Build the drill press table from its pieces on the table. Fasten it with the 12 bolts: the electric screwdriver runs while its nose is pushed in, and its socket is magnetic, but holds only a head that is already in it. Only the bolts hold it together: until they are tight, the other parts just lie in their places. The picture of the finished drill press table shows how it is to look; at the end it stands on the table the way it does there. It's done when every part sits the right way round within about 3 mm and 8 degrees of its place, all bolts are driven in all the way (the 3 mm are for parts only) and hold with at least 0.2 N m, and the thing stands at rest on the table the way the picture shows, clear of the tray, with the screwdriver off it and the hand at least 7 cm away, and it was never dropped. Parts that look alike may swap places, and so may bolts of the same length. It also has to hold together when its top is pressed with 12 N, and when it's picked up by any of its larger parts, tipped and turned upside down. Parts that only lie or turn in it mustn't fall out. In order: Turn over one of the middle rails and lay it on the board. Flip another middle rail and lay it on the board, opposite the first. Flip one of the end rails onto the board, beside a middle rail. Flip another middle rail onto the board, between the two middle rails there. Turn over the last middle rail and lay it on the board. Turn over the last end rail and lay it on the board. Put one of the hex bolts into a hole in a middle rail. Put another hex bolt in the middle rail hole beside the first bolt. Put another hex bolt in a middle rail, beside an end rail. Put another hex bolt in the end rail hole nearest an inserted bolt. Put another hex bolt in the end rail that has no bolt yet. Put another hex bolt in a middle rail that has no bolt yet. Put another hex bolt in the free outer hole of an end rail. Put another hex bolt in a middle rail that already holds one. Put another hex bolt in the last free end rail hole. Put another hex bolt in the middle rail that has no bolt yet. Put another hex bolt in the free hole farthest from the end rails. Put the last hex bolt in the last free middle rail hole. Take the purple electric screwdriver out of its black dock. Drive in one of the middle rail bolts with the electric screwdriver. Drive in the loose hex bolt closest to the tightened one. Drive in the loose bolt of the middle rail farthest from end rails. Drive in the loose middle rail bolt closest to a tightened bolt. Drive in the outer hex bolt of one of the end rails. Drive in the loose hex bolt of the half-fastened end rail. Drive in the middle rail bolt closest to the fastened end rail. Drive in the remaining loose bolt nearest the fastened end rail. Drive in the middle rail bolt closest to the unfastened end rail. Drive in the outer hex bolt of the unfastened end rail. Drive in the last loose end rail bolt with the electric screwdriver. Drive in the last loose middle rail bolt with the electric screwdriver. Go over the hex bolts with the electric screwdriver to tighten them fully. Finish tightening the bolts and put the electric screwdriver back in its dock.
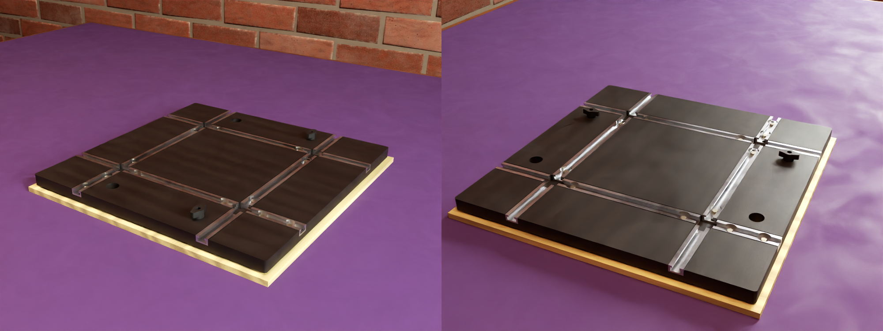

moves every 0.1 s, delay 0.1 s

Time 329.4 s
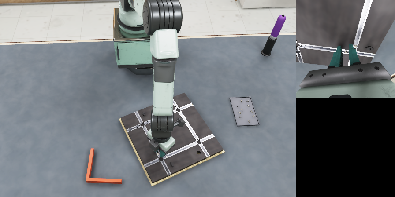C554 R510760379501600500571499430022e508633424

hold
hold
hold
hold
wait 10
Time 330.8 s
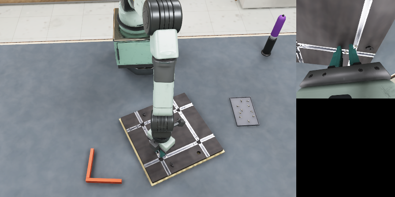C554 R510760379501600500571499430022e508633424

hold
hold
hold
hold
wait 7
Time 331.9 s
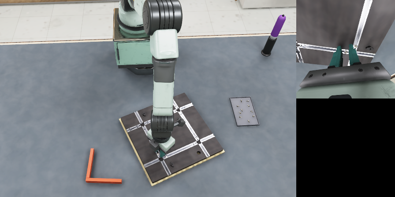C554 R510760379501600500571499430022e508633424

hold
hold
hold
hold
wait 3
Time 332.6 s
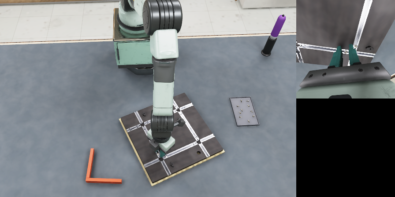C554 R510760379501600500571499430022e508633424

hold
hold
hold
hold
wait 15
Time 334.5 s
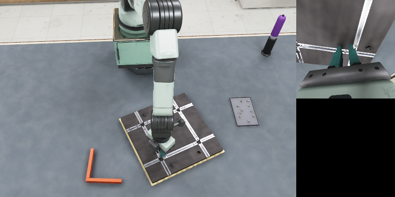C554 R510760379501600500571499430022e508633424

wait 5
R500499500501500500503
R500495500501500500503
R502490501501500499503
R511487504504500496496
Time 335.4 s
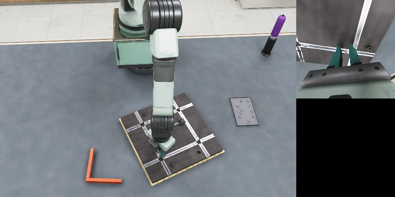C554 R510758379501600501571500430025e508631424

R521485508507500493500
R533489514509500491500
R542492519510500490500
R548494520510500490500
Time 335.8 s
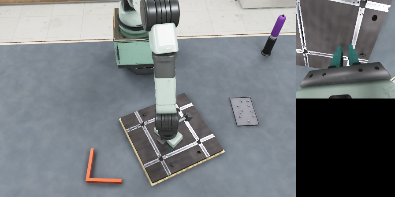C554 R524753385514598514571500430020e506630425

R549494520509500491500
R551495521509500491500
R549496520509500491500
R550497521509500491500
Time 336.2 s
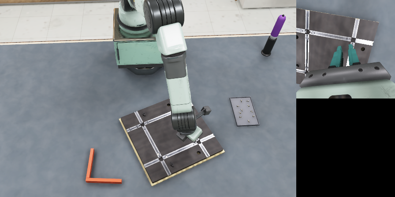C554 R546750394526593527571500430020e510632425

R549497522509500491500
R548499523508500492500
R549500522508500492500
R547500520508501491500
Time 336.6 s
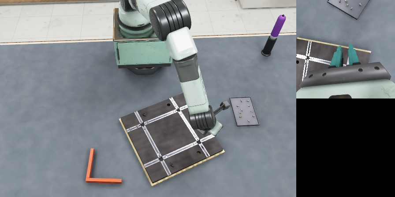C554 R567750403537585538571500430020e515638424

R547500521508501491500
R546501520508500492500
R548501521509500491500
R548502522509500490500
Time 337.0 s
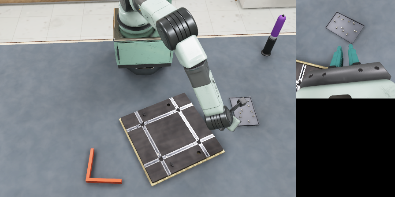C554 R589750413548573549571500430020e521647423

R545503519509501490500
R542505518510501490500
R536507516510500490500
R527511512508500491500
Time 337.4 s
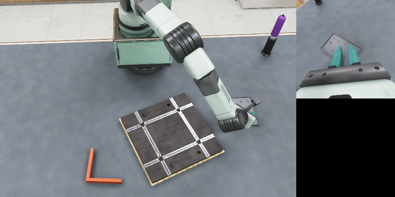C554 R607752421558557558571500429020e527662423

R518513507506501493500
R509512504504501496500
R503510501
R500506500
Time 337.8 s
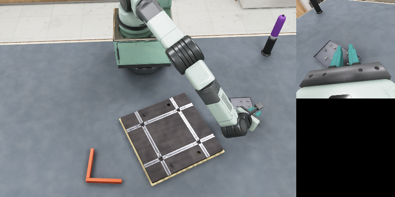C554 R612757423562550561570500429020e528672423

hold
hold
hold
hold
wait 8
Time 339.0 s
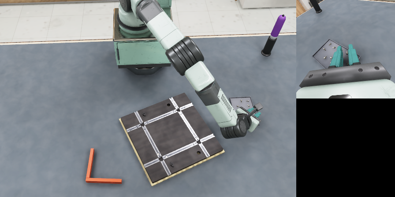C554 R612758423562550561570500429020e528672423

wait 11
R500500500500500500490
R501501500
R501503500
R500505500500501500500
R500506500
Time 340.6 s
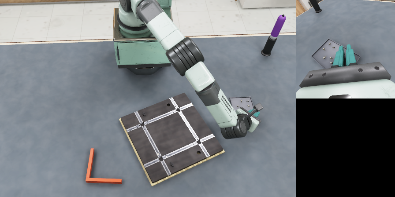C554 R612759423562550560570500428010e528673423

R501505500
R501504500
R500503500
R500503500
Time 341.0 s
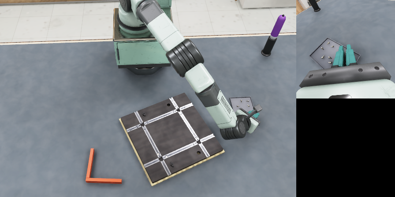C554 R612761423562550560570500428010e529675423

hold
R499501500
hold
hold
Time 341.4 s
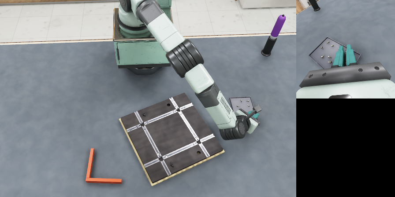C554 R612762423562550560570500428010e529676423

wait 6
R500500500500500500497
hold
hold
R500500500500500500497
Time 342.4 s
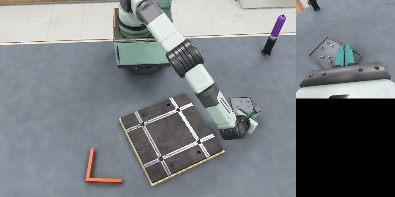C554 R612762423562550560570500428006e529676423

hold
hold
R500500500500500500508
hold
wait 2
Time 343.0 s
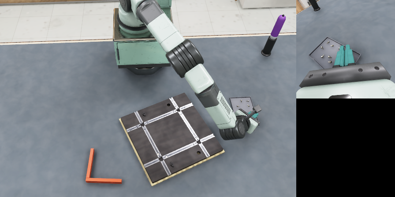C554 R612762423562550560570500428005e529676423

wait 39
R500497500
R499492500
R495487499498501502500
R488482499496503505500
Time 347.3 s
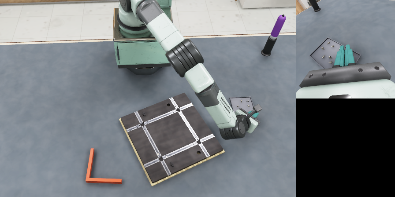C554 R612759423562551560569500428005e528671423

R477481498494505507500
R464485495492506509500
R454488493491506510500
R450491494492506511500
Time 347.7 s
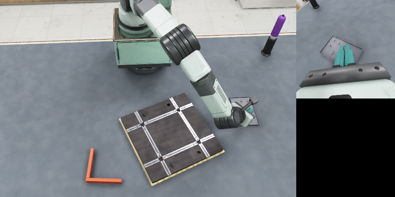C554 R599752421560563549563500422005e519649421

R450494494493506511500
R451496493493505510500
R450497492493505510500
R451499491495505509500
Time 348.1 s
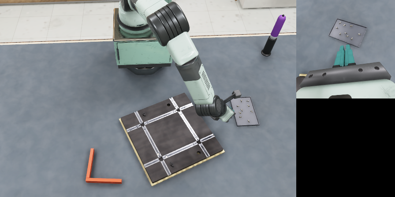C554 R577749418553577535556499417005e509634424

R450499491495505509500
R450498492495505510500
R450498492495505510500
R449498492495505510500
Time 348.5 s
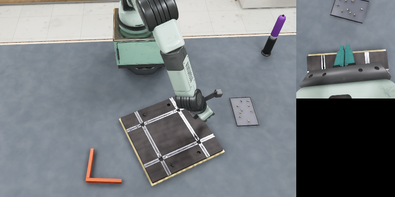C554 R555749415544586525549500413005e502624427

R450499491495505510500
R450500490495505510500
R449502491495505510500
R450502493496505510500
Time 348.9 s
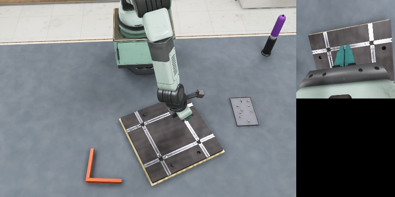C554 R533748411533593515542500409005e497618430

R448503493496506512500
R450504492496506512500
R453506492496506512500
R457509492496507513500
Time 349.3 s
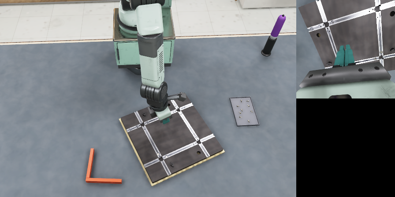C554 R510750407517598506533500406005e497616432

R466511494496506512500
R477513496497505510500
R488513498498503507500
R496512500
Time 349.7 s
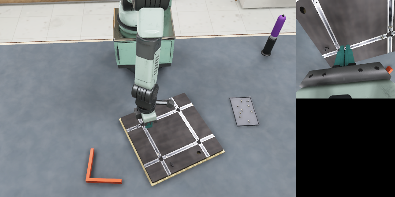C554 R497755405502600501525500403005e502619430

R500508500
hold
hold
hold
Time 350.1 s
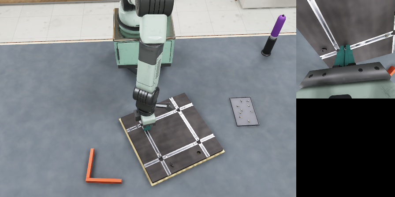C554 R497758405500600500525500403005e502621429

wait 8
R500501501
R500502501
R500502501
R500502500
R500502500
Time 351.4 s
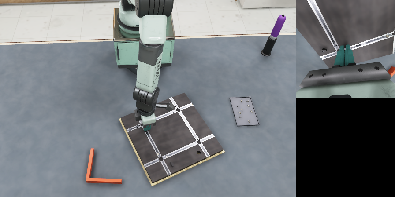C554 R497758405500600500525500403005e502621429

R500502500
R500502500
hold
R500501500
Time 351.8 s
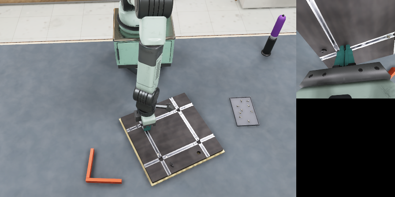C554 R497759405500600500525500403005e502622428

R500502500
hold
R500502500
hold
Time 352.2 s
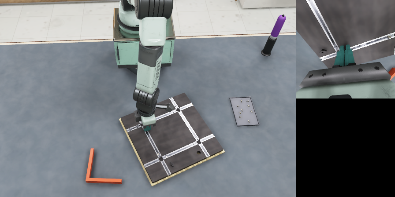C554 R497760405500600500525500403005e502623428

hold
hold
hold
hold
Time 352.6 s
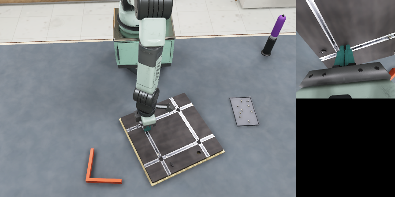C554 R497760405500600500525500403005e501623428

hold
R500500500500500500516
hold
hold
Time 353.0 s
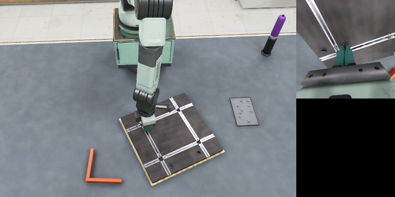C554 R497760405500600500525500403014e501623428

hold
hold
hold
hold
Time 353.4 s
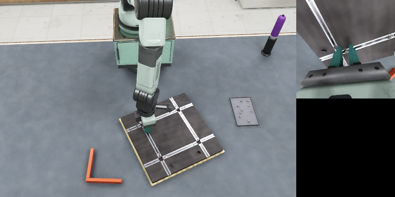C554 R497760405500600500525500403021e501623428

hold
hold
hold
hold
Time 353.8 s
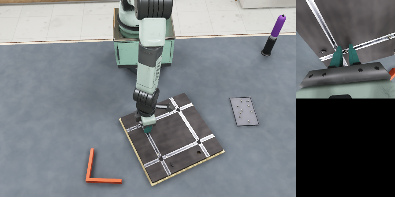C554 R497760405500600500525500403021e501623428

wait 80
R500499500500500500503
R501495500
R503491501500500498500
R510488503502500494495
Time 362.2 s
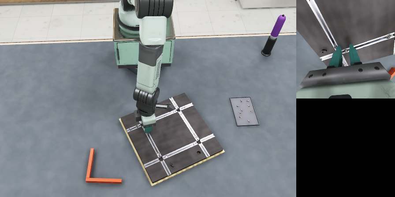C554 R498758405502600500525500403024e501621429

R520486506503500490500
R533488510503499487500
R541491513504499485500
R546493514504499485500
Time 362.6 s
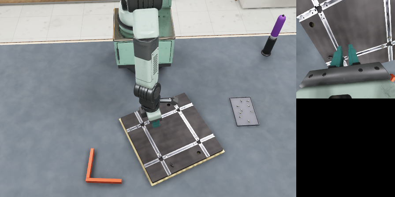C554 R511753410520598505526500403019e493617430

R547495514504499486500
R548497515504499486500
R549498515504499486500
R548498514504500487500
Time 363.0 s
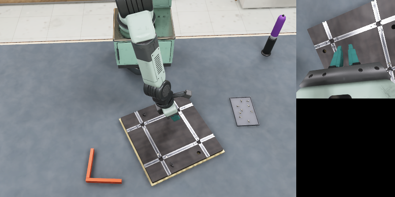C554 R532751416539591511527500404019e487621427

R549498514503500487500
R549499514503499487500
R549499515504499487500
R549499515504499487500
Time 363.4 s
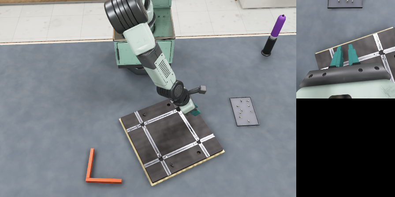C554 R553750422555582517529500404019e483631422

R551500514504499487500
R551501514504500487500
R550501515504500486500
R548502514504499486500
